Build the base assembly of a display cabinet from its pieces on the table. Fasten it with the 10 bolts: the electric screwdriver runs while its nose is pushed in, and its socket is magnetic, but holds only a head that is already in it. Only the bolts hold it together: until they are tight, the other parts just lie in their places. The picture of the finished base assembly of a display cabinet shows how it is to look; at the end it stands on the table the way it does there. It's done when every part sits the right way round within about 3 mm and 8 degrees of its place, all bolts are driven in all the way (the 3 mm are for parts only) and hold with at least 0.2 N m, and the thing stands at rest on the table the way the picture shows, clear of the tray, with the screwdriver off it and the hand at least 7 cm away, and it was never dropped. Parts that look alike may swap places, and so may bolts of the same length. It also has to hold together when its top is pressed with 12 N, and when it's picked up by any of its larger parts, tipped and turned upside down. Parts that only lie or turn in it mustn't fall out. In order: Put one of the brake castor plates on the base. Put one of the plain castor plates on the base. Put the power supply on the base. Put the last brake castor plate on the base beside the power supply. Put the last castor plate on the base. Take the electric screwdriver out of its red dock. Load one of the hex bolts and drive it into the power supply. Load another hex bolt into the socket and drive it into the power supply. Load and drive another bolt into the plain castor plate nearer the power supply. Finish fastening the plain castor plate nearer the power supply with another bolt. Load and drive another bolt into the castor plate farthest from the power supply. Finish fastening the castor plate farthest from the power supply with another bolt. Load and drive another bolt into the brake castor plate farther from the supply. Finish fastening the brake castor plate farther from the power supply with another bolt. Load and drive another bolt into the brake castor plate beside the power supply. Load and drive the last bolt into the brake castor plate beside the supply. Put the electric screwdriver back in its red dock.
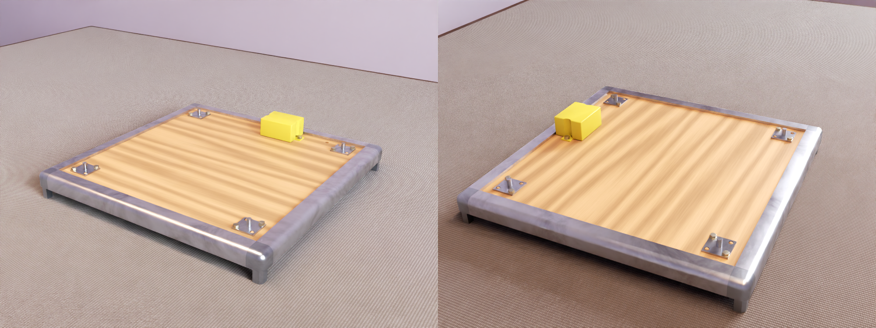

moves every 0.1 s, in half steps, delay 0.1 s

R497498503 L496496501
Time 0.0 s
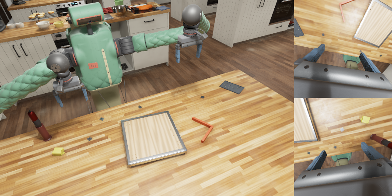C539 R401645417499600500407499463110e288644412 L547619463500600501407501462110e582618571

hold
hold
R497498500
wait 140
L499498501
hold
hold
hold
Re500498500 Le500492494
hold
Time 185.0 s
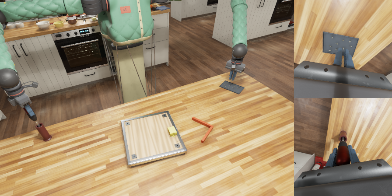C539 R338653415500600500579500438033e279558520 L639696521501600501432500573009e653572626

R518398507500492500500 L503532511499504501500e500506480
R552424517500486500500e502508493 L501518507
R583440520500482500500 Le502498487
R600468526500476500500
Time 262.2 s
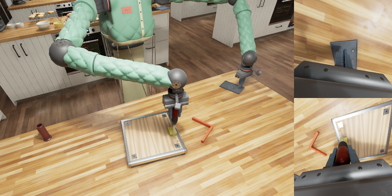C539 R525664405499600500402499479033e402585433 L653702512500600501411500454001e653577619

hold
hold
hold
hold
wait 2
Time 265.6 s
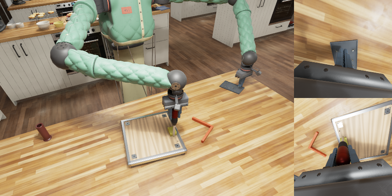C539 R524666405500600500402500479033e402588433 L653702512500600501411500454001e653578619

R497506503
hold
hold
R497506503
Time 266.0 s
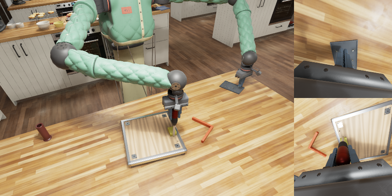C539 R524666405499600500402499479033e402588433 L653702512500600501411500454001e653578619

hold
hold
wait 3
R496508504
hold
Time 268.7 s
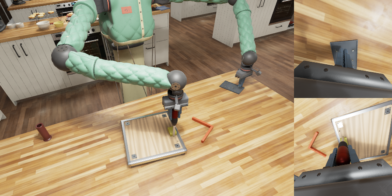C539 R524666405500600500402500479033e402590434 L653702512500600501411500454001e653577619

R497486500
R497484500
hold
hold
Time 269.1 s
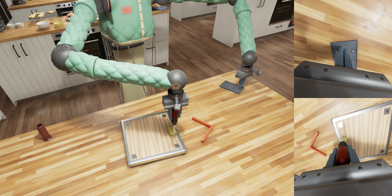C539 R524664405500600501402500479033e401589434 L653702512500600501411500454001e653577619

hold
R497496500
hold
hold
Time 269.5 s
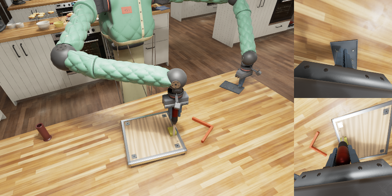C539 R524664405500600500402500479033e402589434 L653702512500600501411500454001e653577619

hold
hold
hold
hold
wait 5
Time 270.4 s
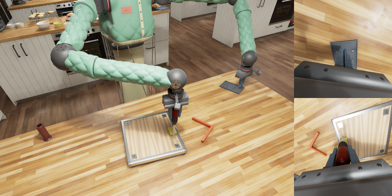C539 R524664405500600500402500479033e401589434 L653702512500600501411500454001e653577619

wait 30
R497492503
R497476503 L497484500
R497458503 L493472498
R503444511500502500500 L471462489501498501500
R507440524500504500500 L441462479503496506500
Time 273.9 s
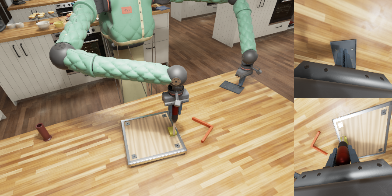C539 R525657406500600500402500480033e401586433 L651698511499600501411500453001e653576620

R510450537500508500500 L419472470505490511500
R513460546500512500500 L405482467509486519500e500514439
R516470551500520500500 L400488465514480526500
R517472556500526500500 L399490464518478533500
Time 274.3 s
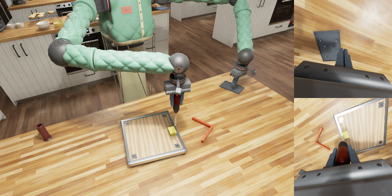C539 R528649415500600500401500489033e402583432 L632694504486599507417493444001e653578612

R517476558500528500500 L402490464520476536500e493528421
R518476563500528500500 L398488462522476534500
R518478563500528500500 L396486464523480533500
R518478563500530500500 L392486465525482534500e485536415
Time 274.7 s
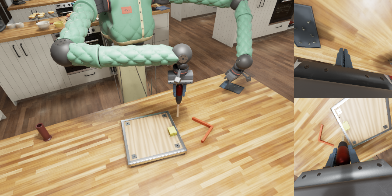C539 R532645427499600500401499510033e405583432 L611692496461590518431484430001e651583598

R518480560500530500500 L395484465528482535500
R520482558501528499500 L396484467529484533500
R518480560501528499500 L396484467529486533500
R516480560500528500500 L402488467528488532500e469546416
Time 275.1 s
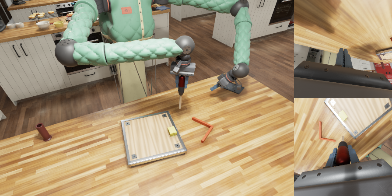C539 R537642439500600500405500531033e410584432 L590690488438573529444484419001e648590584

R516480563500530500500 L400486465530490532500
R517482564500530500500 L399486467532492530500
R516484560500528500500 L399486467532494530500e455556416
R516482557500528500500 L403486465532496530500
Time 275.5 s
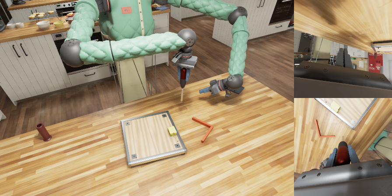C539 R541639452499600500414499551033e416585433 L569687481422549539451492413001e641599569

R517484558500526500500 L406484465529498528500
R517486561500524500500 L414484468524500522500e449550430
R518488563500518500500 L433488476515500516500
R517490561501512499500 L451490483510500510500
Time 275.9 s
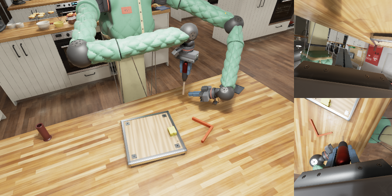C539 R544637463499600500423499564033e421585434 L553685474416529545453499412001e634607558

R512504544 L472494494
R506518527
R501518510500500500500 L497496500
L497496500500500500500
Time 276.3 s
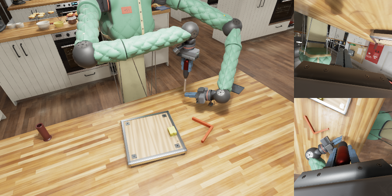C539 R547640471500600501426499567033e426588435 L548684473415525546453500412001e631610555

L497496500
hold
L499498501
hold
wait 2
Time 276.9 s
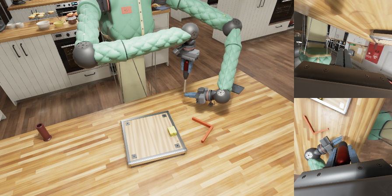C539 R547640471500600501426499567033e426588435 L548684472415525546453500412001e631610555

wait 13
R497496503
R501500507
R507506513
R508510514
R504510510
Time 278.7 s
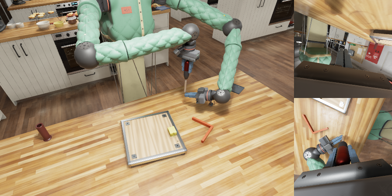C539 R549642472500600501426499567033e428589435 L548684473415525546453500412001e631610555

R500504506
hold
hold
hold
L499496501
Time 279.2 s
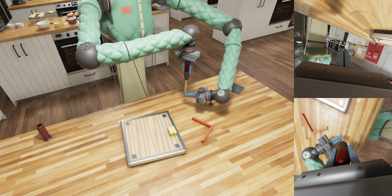C539 R549643473500600501426499567033e428590436 L548684472415525546453500412001e631610555

R499496501
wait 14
R497498500500488500500
R499500499500474500500
R499500499499464499500
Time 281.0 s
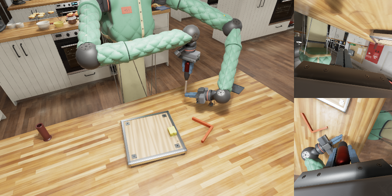C539 R549644473499600501422499562033e429590436 L548684472415525546453500412001e631610555

R499500501499462499500
R499498501499462499500
R499498501499462499500
R499496501499460499500
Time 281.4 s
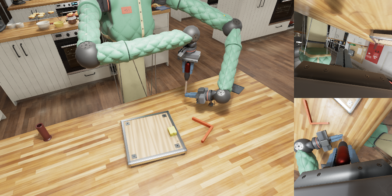C539 R549644472499600501408499538033e429588435 L549684472415525546453500412001e631610555

R497496503499460499500
R497496503499462499500
R496496501500462500500
R497496500500462500500
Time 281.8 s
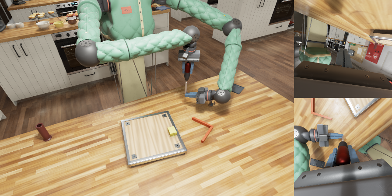C539 R549644473499600500401499511033e429586435 L549684472415525546453500412001e631610555

R497498500500462500500
R497498500499462499500
R499498501499460499500
R499498501499460499500
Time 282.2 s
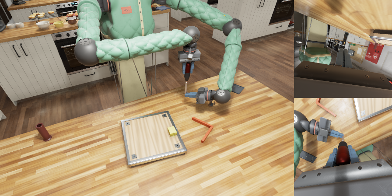C539 R549645472499600501402499483033e429584435 L549684472415525546453500412001e631610555

R497498503499462499500
R497496503499462499500
R499496501500462500500
R499496501500462500500
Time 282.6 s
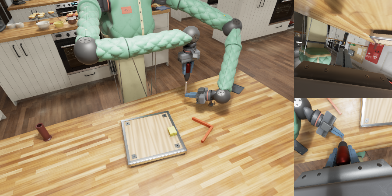C539 R549645472499600500411499455033e430582434 L548684472415525546453500412001e631610555

R497498500500462497500
R497496500500462497500
R499496501500462500500
R497496503499460499500
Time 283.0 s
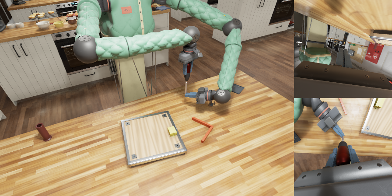C539 R549645472499600500427500432033e430580434 L549684472415525546453500412001e631610555

R497498503499462499500
R499496501500462500500
R499496501500462500500
R499496501500472497500
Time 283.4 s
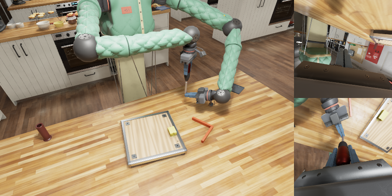C539 R549645472498600500448499414033e430579434 L548684472415525546453500412001e631610555

hold
hold
hold
hold
hold
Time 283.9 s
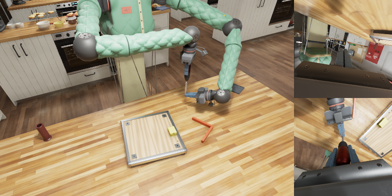C539 R549645472499600500456500410033e430579434 L549684472415525546453500412001e631610555

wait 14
R499496501500512500500
R499498501499528499500
R499498501499536499500
R497496500500538497500
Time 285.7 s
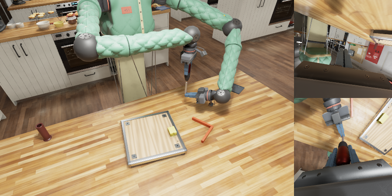C539 R549645472499600500442499418033e430579434 L549684472415525546453500412001e631610555

R497496500500540497500
R497496503499540499500
R497498503499538499500
R497498503500538500500
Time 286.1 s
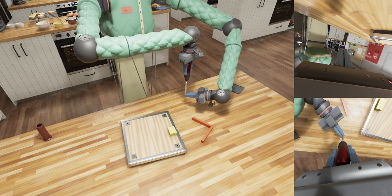C539 R549645472499600500421499438033e430581434 L548684472415525546453500412001e631610555

R496498501501538499500
R496496501499538499500
R497498500500538500500
R497498500500538500500
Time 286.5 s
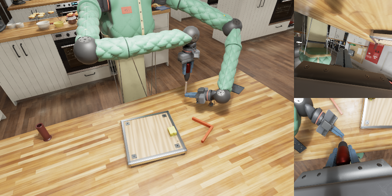C539 R549645472499600500407500462033e429583434 L548684472415525546453500412001e631610555

R499498501500540500500
R499496501499540499500
R499496501499538499500
R497496503499538499500
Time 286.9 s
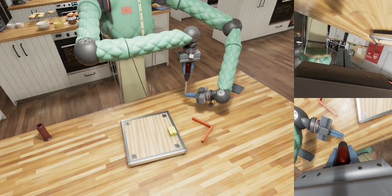C539 R549645472499600501400499490033e429585435 L549684472415525546453500412001e631610555

R497498503500538500500
R499498501500538500500
R497498500500538500500
R496498501499538499500
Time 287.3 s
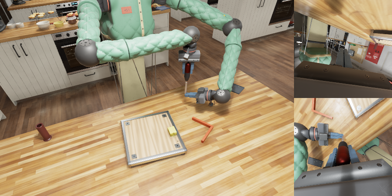C539 R549645472499600501402499518033e429586435 L548684472415525546453500412001e631610555

R496498501499540499500
R499496501500540500500
R499496501500540500500
R499498501499538499500
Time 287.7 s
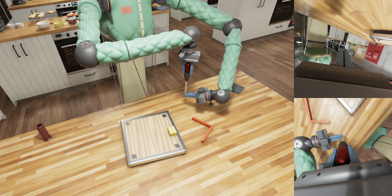C539 R549645472499600501411499546033e429588435 L548684472415525546453500412001e631610555

R497498503499538499500
R496498501500536500500
R496496501500526500500
hold
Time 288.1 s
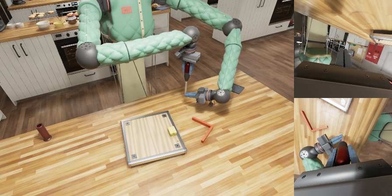C539 R549645472500600501425499566033e428590436 L548684473415525546453500412001e631610555

hold
hold
Re508494500
hold
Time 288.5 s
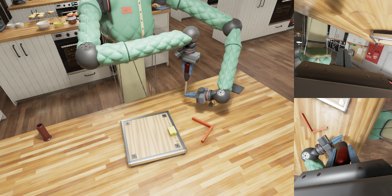C539 R549645472500600501425499567033e428590435 L548684473415525546453500412001e631610555

hold
hold
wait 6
L497496503501500501500
hold
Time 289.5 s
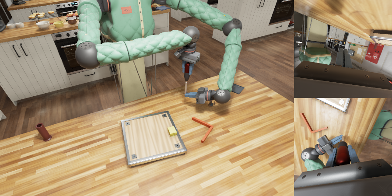C539 R549645472500600501425499567033e428589435 L548684472415525546453500412001e631610555

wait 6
L497496500
hold
hold
hold
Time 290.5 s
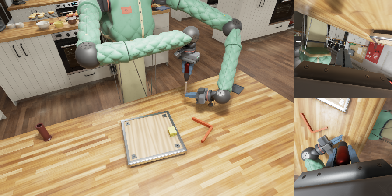C539 R549645472500600501425499567033e428589435 L548684472415524546453500412001e631610554

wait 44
L499496501500500500514
L499496501500500500510
hold
R499496501
hold
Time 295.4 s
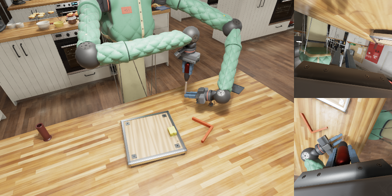C539 R549645472500600501425499567033e428589435 L548684472415524546453500412011e631610555

hold
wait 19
R497492503 L501496499
R496484501 L519490491e492496480
R493476493500498500500 L541484485499500499500
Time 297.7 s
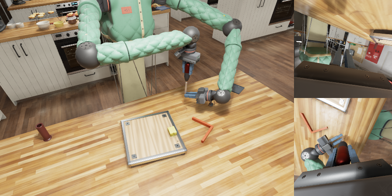C539 R549645473500600501425499567033e429589435 L549684472415524546453500412011e631609554

R482476470500494500500 L568486493497500494500
R470482446500484500500 L588494508495498489500
R459492428499470499500 L597502529489496477500e529466533
R452500418499456499500 L595508545484496469503
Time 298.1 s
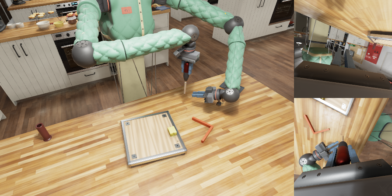C539 R545642464500600501420499560033e421585434 L565683472416530544454500411011e636603560

R450506415500450500500 L594512554480496461500
R451510420500450500500 L591514554480498459500e537452562
R454512420500450500500 L592516553478498457495
R454514417499450499500 L594516552477500456500
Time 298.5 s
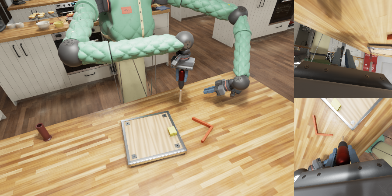C539 R535644447500600501404500528033e408583432 L585686482427558536456500410014e646591576

R451516414499448499500 L595514553476500454500e525456567
R450516415500450500500 L595510553477502456505
R454516420500456500500 L595508550478504457500
R459522428497466500500 L596514552478506457500
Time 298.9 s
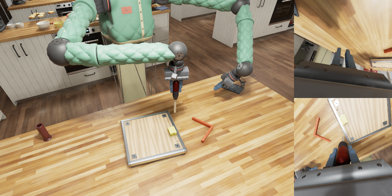C539 R526648429500600501400500492033e398582432 L606690493450584524455499411014e651582594

R473528454497482500500 L597512549477508458500e510474560
R482530476500492500500 L599512552478508457500
R493516493500498500500 L598510553480508459500
R496502498 L594510554481510463500
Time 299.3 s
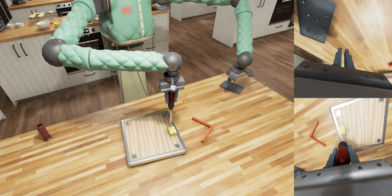C539 R521655419500600500402500479033e395584433 L627693504479597511450499413009e653576611

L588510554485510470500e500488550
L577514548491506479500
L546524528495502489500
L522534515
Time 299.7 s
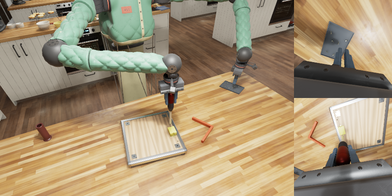C539 R521655419500600500402500479033e395584433 L645697514498600502445501416009e653574622

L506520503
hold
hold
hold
